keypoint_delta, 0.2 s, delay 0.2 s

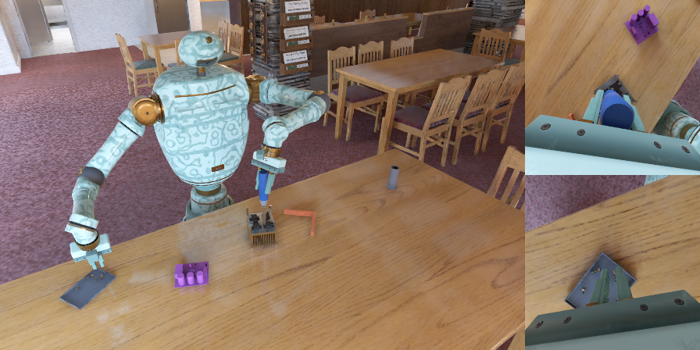R -571 877 883, -11 97 22, 91 0 42, 13. L -11 692 1051, -21 94 -26, -77 0 64, 32. Base. Camera 930, -1 52 85, 100 2 0

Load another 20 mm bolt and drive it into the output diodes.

R500500499 L501505500524501479475501520
